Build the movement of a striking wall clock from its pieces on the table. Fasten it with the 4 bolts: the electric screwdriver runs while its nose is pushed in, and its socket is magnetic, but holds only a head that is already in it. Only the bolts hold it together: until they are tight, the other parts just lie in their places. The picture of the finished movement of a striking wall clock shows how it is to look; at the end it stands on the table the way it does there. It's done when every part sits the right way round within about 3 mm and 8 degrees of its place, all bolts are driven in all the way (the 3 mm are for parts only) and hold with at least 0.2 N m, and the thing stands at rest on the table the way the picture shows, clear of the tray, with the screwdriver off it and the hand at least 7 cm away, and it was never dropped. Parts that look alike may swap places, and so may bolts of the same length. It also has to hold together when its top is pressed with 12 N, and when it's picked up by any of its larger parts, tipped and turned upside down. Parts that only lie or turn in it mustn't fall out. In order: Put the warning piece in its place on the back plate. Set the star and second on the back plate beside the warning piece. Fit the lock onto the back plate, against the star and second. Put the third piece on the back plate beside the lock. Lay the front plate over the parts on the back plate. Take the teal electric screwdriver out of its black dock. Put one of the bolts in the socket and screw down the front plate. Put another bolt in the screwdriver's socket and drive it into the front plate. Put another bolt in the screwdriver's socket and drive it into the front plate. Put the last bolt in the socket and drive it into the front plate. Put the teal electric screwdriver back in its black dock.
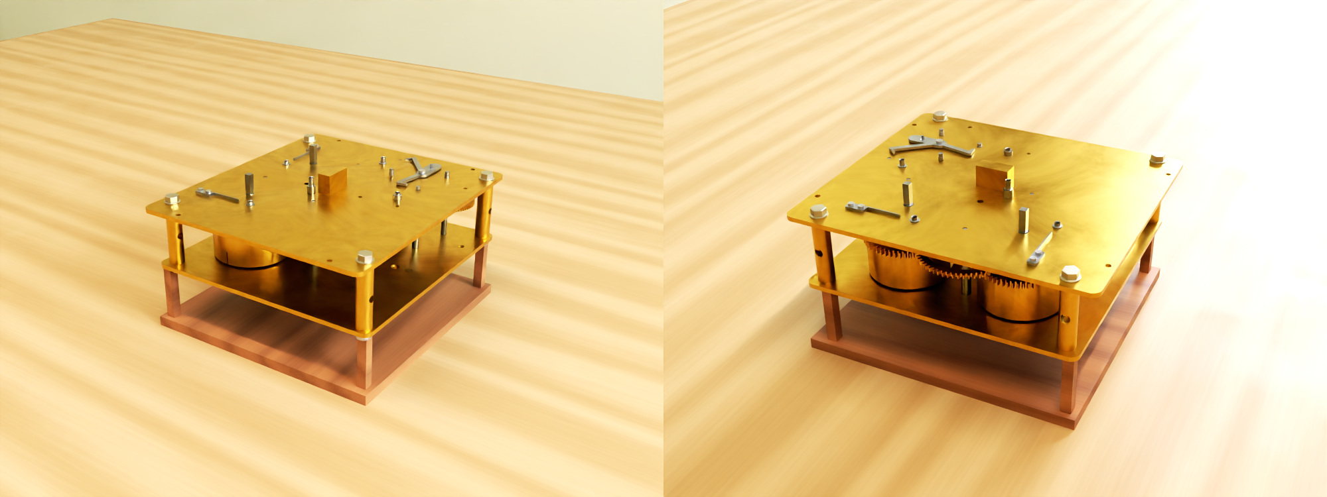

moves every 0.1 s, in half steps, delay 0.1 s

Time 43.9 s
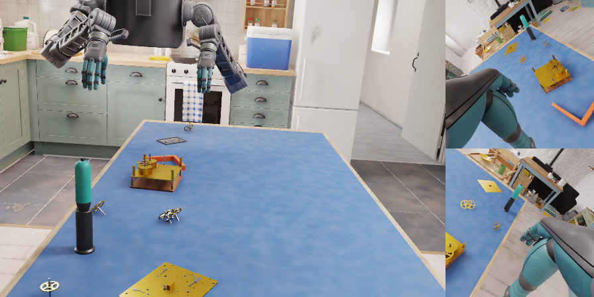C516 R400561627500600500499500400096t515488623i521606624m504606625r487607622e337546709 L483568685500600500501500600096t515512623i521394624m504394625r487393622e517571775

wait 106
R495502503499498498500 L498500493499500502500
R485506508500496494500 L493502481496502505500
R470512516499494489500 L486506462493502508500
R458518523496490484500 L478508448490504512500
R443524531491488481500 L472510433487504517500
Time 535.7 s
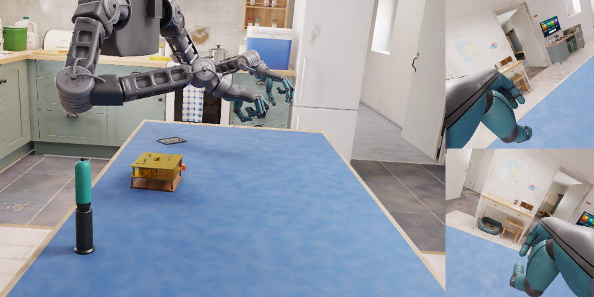C516 R530576589539591514591463482005t518532607i518561608m506543574r490540566e404554555 L560576686525591466415537537040t515481624i523426626m506426625r490460566e471563779

hold
hold
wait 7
Rt499497499i499504500
hold
Rt500497500
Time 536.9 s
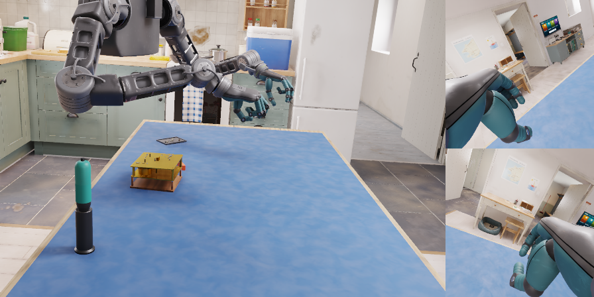C516 R530576589539591514591463482006t518532607i518562608m506544574r490540566e404554554 L560576686525591466415537537040t515481624i523426626m506426625r490460566e471563779

Ri500501500
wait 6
Rt500499501i500501502m500500501
Rt500493509i499509511m499501512r500499505
Rt501479517i500524517m498509532r499500524
Rt500470516i501533514m498538547r498526550
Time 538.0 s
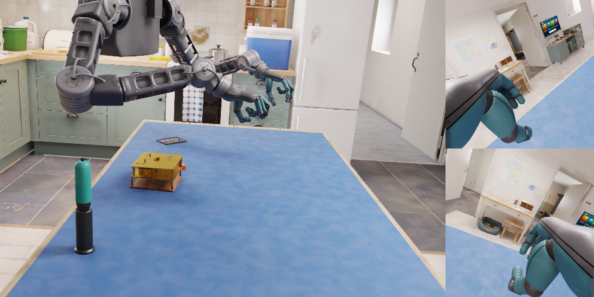C516 R530576589539591514591463482017t518525612i517571615m506543581r490539569e404554554 L560576686525591466415537537040t515481624i523426626m506426625r490460566e471563779

Rt499469508i504527506m498559538r497554550
Rt498479501m499553518r498564529
Rt498489499i503507499m500528503r500537508
Rt498495499m500510499r500517498
Rr500508499
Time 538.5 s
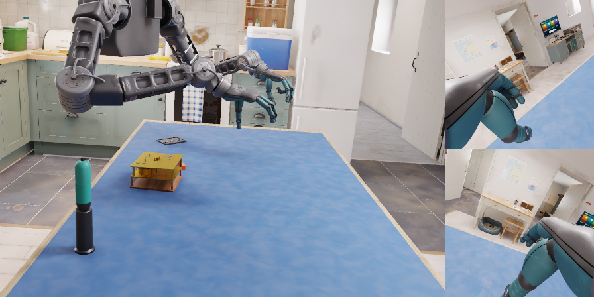C516 R530576589539591514591463482096t516489624i521604625m504604626r488600623e404554554 L560576686525591466415537537040t515481624i523426626m506426625r490460566e471563779

Rt499505501i500496501m500496500r500499499
Rt500512501i500488501m500488500r500489500
Rt500515501r500489500
Rt500512500i500493499m500489500r500489500
Rt500511500i500494499m500488500r500489500
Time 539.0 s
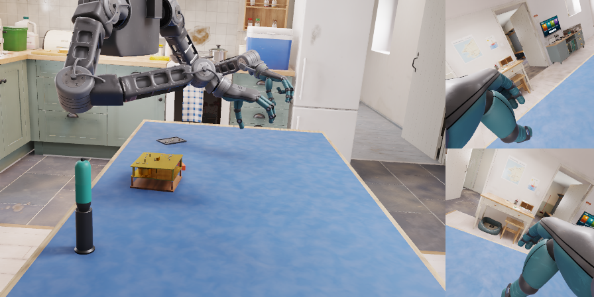C516 R530576589539591514591463482077t515501625i521592626m504594625r488593622e404554554 L560576686525591466415537537040t515481624i523426626m506426625r490460566e471563779

Rt500513500i500491499m500488500r500489500
Rt500513500i500490500m500488500r500489500
Rt500510500i500489500m500489500r500494500
Rt500502500i500495500m500495500r500495500
Rt500502500i500495500m500496500r500496500
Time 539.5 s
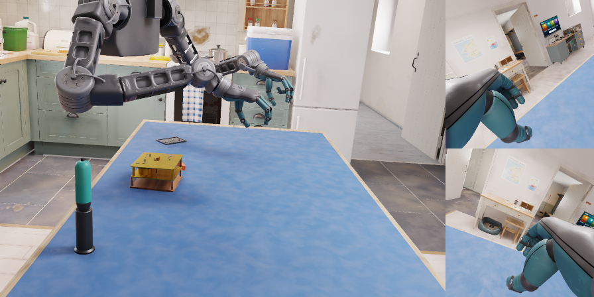C516 R530576589539591514591463482044t515518625i521578626m504576625r488578622e404554554 L560576686525591466415537537040t515481624i523426626m506426625r490460566e471563779

hold
Rt500510498i500494499m500496499
Rt501520496i500489498m500494498
Rt500499500i500499500m500501500
Ri500503501
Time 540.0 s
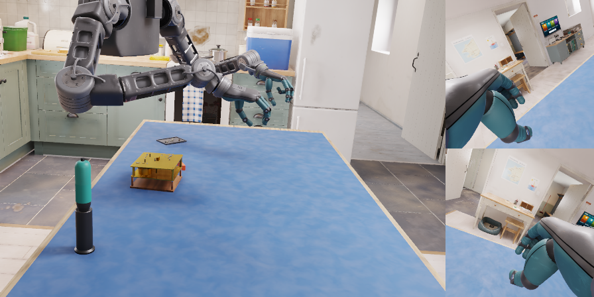C516 R530576589539591514591463482024t516531622i521569624m504571624r488575622e404554554 L560576686525591466415537537040t515481624i523426626m506426625r490460566e471563779

hold
Rm500501500
hold
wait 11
R498504499501498502500 L497502497
R496512499505498506500 L492506491501504502500
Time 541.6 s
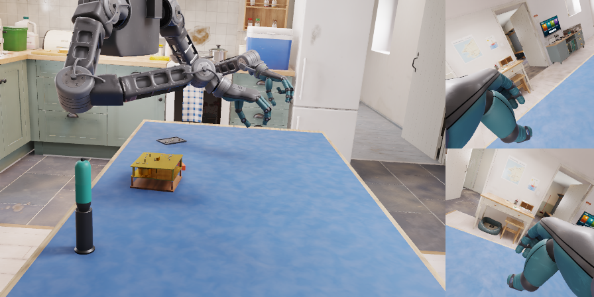C516 R530576589539591514591463482040t515520624i521574626m504574625r488575622e404554554 L560576686525591466415537537040t515481624i523426626m506426625r490460566e471563779

R493526496508494509500 L485512481503508505500
R487542494512490514500 L477518472502510507500
R483554493515486521500 L465530463503512509500
R483564493515484525500 L456536458503514509500
R483568495517482528500 L455538455503516509500
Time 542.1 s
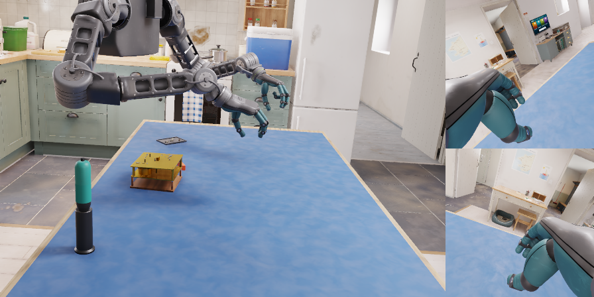C516 R526586588525593525597477487040t515519624i521574626m504574625r488575622e404551551 L554581679517593467416531545040t515481624i523426626m506426625r490460566e472564778

R478570496516482530500 L453538455503518509500
R478566498514482531500 L452536457503518509500
R479562500510482530500 L452536459503516509500
R478556504507482531500 L452536459503516509500
R474552503507482533500 L452536459502516509500
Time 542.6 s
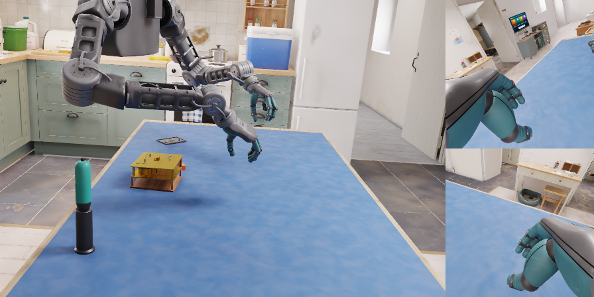C516 R520603588495592538600505502040t515519624i521574626m504574625r488575622e409548550 L541591668504595468422523558040t515481624i523426626m506426625r490460566e472566774

R474548505504484535500 L451534462502516509500
R471548508500484535500 L448534464502516507500
R471542512498484535500 L448534464502518507500
R469536514496486534500 L448536464502518507500
R468530516494488534500 L448536466502516507500
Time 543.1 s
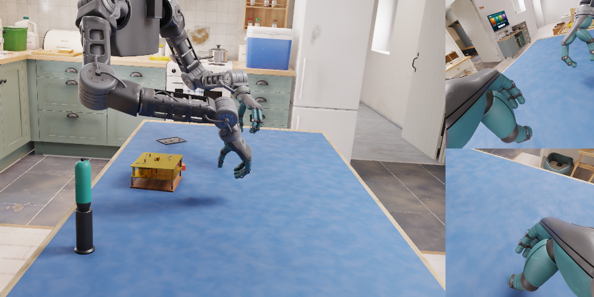C516 R511615590461584537592535517040t515519624i521574626m504574625r488575622e419551554 L527601658493595470430516570040t515481624i523426626m506426625r490460566e471569769

R465528519494488536500 L445536467502516507500
R464522523492488535500 L444536471502516507500
R461518526490490535500 L444534471500516506500
R458512527487494536500 L442536470500516506500
R456508529487496536500 L443536468500516506500
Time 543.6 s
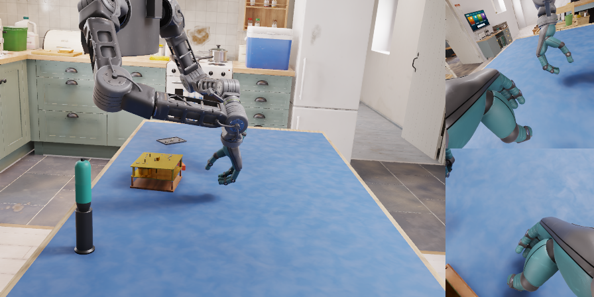C516 R499621596430568525572566521040t515519624i521574626m504574625r488575622e429553559 L510611649482595474442511581040t515481624i523426626m506426625r490460566e470572764

R456504529485496535500 L443534468501518504500
R452502527483496535500 L444534471501518504500
R452498527482500532500 L443536473501516504500
R449496531482502532500 L442536470499516504500
R449496531482504532500 L439536474498516506500
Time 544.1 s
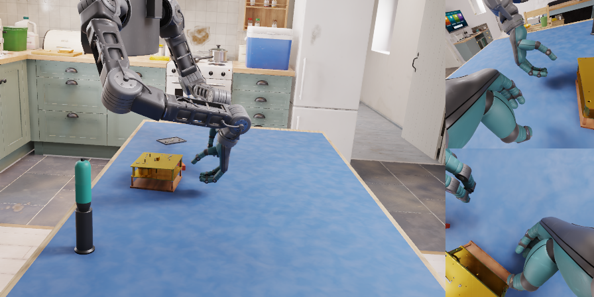C516 R487621602414548516550586511040t515519624i521574626m504574625r488575622e433554562 L496619642475594478453509588040t515481624i523426626m506426625r490460566e469574760

R449494533483504530500 L442534477501516504500
R454494528484504525500e505500504 L447534482501516504500
R459496519487504517500e506490493 L451532483499514504500
R472496510491504510500 L462526489499510502500
R481498507496502505500 L473518492499506502500
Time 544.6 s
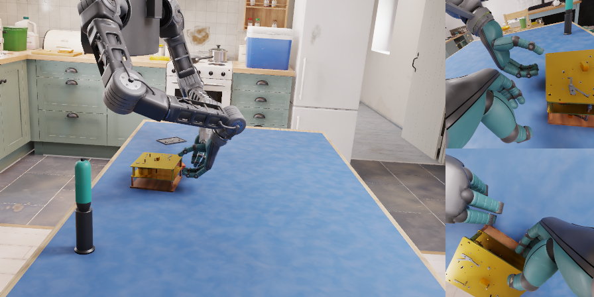C516 R474619609406531514531595497040t515519624i521574626m504574625r488575622e435555563 L482628636469593481465508594040t515481624i523426626m506426625r490460566e467576755

R490500505 L485510495
hold
hold
hold
hold
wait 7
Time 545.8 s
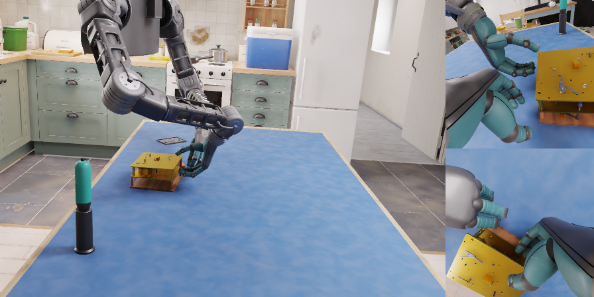C516 R472618610406530514529596496040t515519624i521574626m504574625r488575622e434555563 L479630635468593481467508594040t515481624i523426626m506426625r490460566e466577754

hold
R498500501
R491498502
R485498502
R480498503
R478500504499500502500
R476500503e489494488
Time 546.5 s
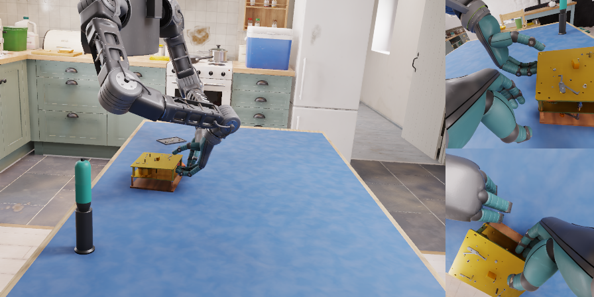C516 R469618610406530514529595496040t515519624i521574626m504574625r488575622e432555562 L479630635468593481467508594040t515481624i523426626m506426625r490460566e466577754

R476498503
R479498502
R478500504
R478498504
R480498503
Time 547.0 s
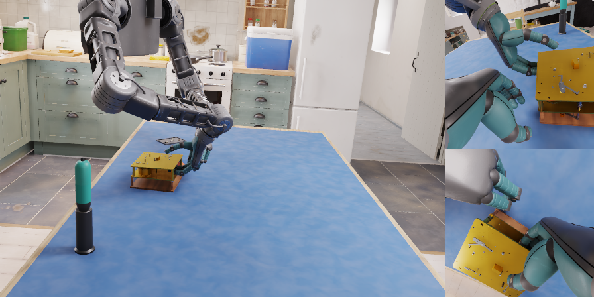C516 R463618611405529514529596496040t515519624i521574626m504574625r488575622e428554559 L479630635468593481467508594040t515481624i523426626m506426625r490460566e466577754

R485500502
R489500503
R491500502
R494500500
hold
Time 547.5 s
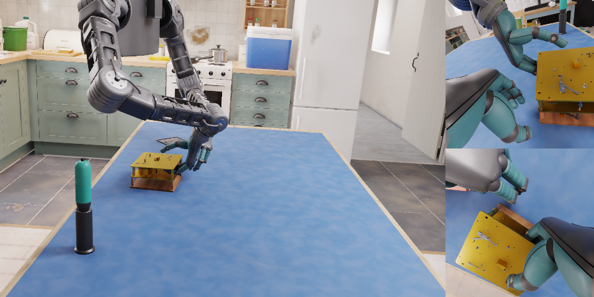C516 R460618612405529514529596496040t515519624i521574626m504574625r488575622e426554558 L479630635468593481467508594040t515481624i523426626m506426625r490460566e466577754

hold
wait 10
R498500501
hold
R496500501
hold
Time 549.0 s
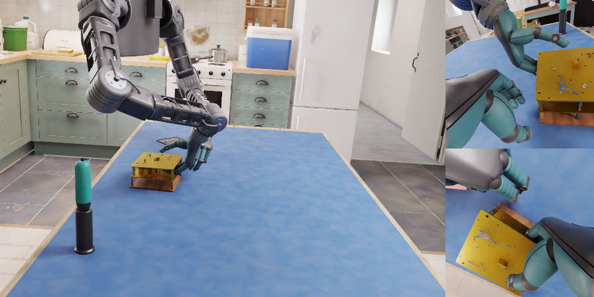C516 R459618612405529514529596496040t515519624i521574626m504574625r488575622e425554558 L479630635468593481467508594040t515481624i523426626m506426625r490460566e466577754

R498498501
R498498501
hold
R498500501
R498500501
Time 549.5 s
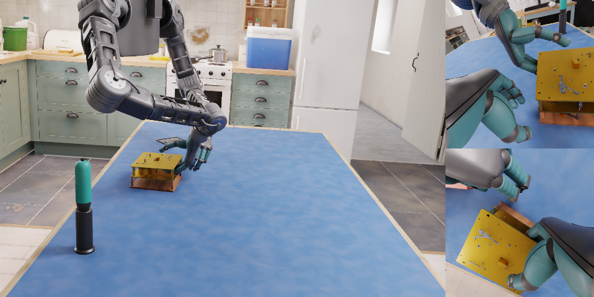C516 R459617612405529514529596496040t515519624i521575626m504575625r488575622e425554558 L479630635468593481467508594040t515481624i523426626m506426625r490460566e466577754

R498500499
hold
hold
hold
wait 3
Ri500499499
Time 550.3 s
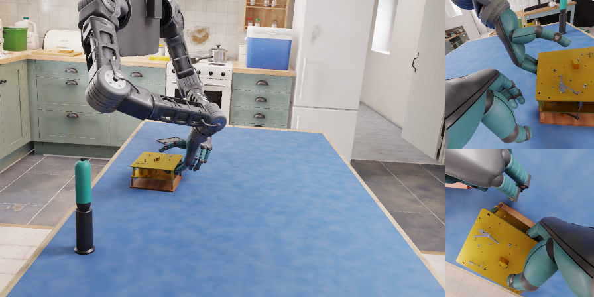C516 R458617612405529514529596496040t515519624i521575626m504575625r488575622e425554558 L479630635468593481467508594040t515481624i523426626m506426625r490460566e466577754

hold
hold
Ri500499500
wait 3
Rm501499500
Ri500499501
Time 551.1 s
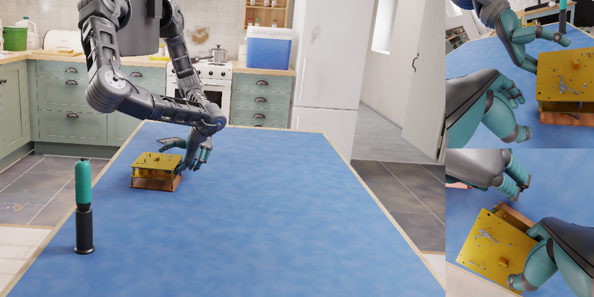C516 R458617612405529514529596496040t515519624i521574625m504575625r488575622e425554558 L479630635468593481467508594040t515481624i523426626m506426625r490460566e466577754

Rm501499501
hold
R500500500i500499500
R504500501
R508500500m499500499
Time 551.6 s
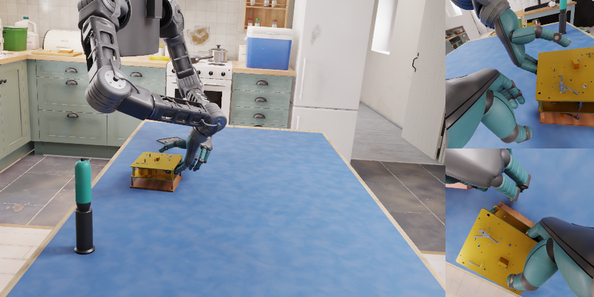C516 R459617612405529514529596496040t515519624i521574626m505574626r488575622e425554558 L479630635468593481467508594040t515481624i523426626m506426625r490460566e466577754

R515500498
R523500494
R529500494i500501500
R535500496
R537500494
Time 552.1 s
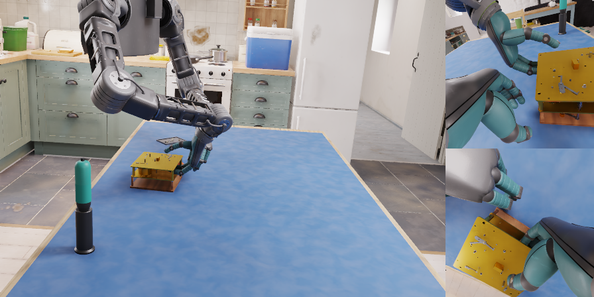C516 R464617611405529514528596496040t515519624i521574626m504574625r488575622e428554559 L479630635468593481467508594040t515481624i523426626m506426625r490460566e466577754

R540500493
R537500494
R533500495e529492509
R526500495
R520500496e523486501
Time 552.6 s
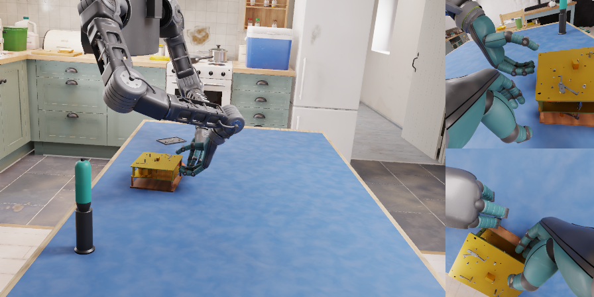C516 R473617610405529514528596496040t515519624i521575626m504574625r488575622e435554563 L479630635468593481467508594040t515481624i523426626m506426625r490460566e466577754

R511500499
hold
hold
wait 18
R502500501501498498500 L500500500500502500500t501498500i500501500
R502496501503498497500 L502498501t500499500
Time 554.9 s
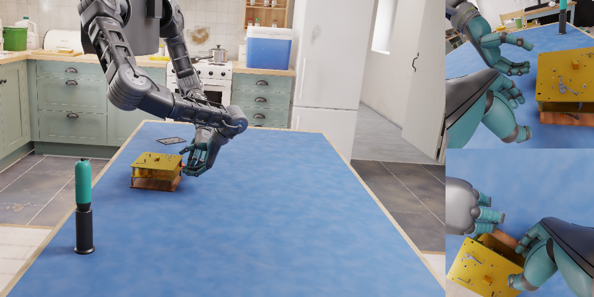C516 R476617609405529514529596496040t515519624i521575626m504574625r488575622e438552563 L479630635468593481467508594040t515481624i523426626m506426625r490460566e466577754

R504492501508496494500 L504496501500504500500t500498500
R504486499514494489500 L506494500500510500500t500494499i500503499m500503499
R507480498519492487500 L510492501499514498500t501487498i500506499m500506499r500500497
R509476497522490482500 L514490502499514498500t502478494i499511497m500511497
R509476498525488478500 L513490504500516500500t502480495i499511498m500510498r500500497
